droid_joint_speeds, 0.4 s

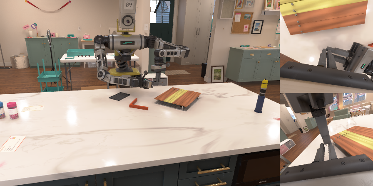R joints 34 1 -51 70 -74 66 -84, 357 181 101, -37 92 -16, 93 37 0, 13. L joints 69 54 -76 123 -102 94 -91, 359 193 123, 0 0 -100, 38 -93 0, 5. Torso joints 387. Base. Camera 1789 -300 559, -91 22 -34, 23 97 2

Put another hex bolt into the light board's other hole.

[0.00, 0.03, 0.01, 0.03, 0.01, 0.01, 0.01, 0.91, 0.07, 0.01, -0.06, 0.01, 0.04, -0.02, 0.01, 1.00, -0.001, 0.000, 0.000, 0.000]
